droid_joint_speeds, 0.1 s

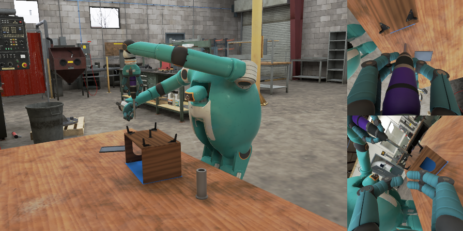R joints 9 71 -16 89 -16 73 -140, 379 -302 979, 17 99 0, 57 -10 -82, 6, tips 0 -12 129, 12 11 131, -12 11 130. L joints 118 8 -71 51 -74 99 39, 436 -154 1112, -5 -2 -100, 87 -50 -3, 21, tips 0 20 144, 12 -19 146, -12 -17 146. Torso joints 484. Base. Camera 1099 1338 1319, -51 -84 -20, -85 52 -3

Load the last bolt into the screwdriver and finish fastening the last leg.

[-0.01, 0.01, 0.01, -0.01, 0.01, 0.02, 0.00, 0.95, 0.000, 0.000, 0.000, 0.000, 0.000, 0.000, 0.000, 0.000, 0.000, -0.03, 0.13, -0.05, 0.05, 0.02, -0.03, 0.59, 0.96, 0.000, 0.000, 0.000, 0.000, 0.000, 0.000, 0.000, 0.000, 0.000, 0.000, 0.000, 0.000, 0.00]
